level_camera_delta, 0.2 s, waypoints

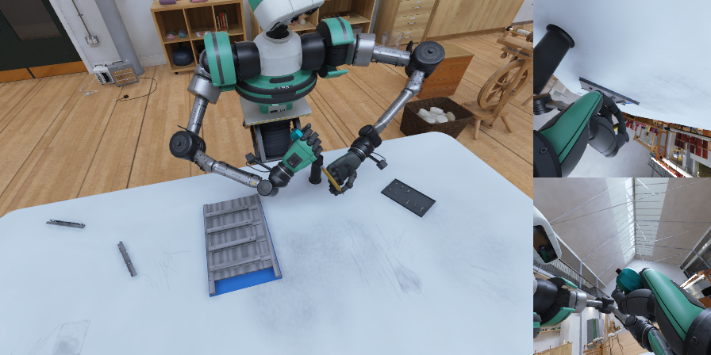R 119 446 634, 57 -10 81, 40 -83 -39, 0, tips 36 65 102, 20 36 71, 5 34 71, -9 29 68, -20 28 67. L 193 580 499, -29 -5 -95, 69 -71 -18, 0, tips 17 -40 106, 19 -52 108, 7 -45 63, -10 -43 56, -22 -42 51. Base. Camera 694, -4 71 70, 100 5 0

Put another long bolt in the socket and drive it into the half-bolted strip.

R500499500499500501500t497507496i501509483m500511485r499511483l499511481 L500500500t501499500i501500499m500500500r500500500l500500500 B500500500
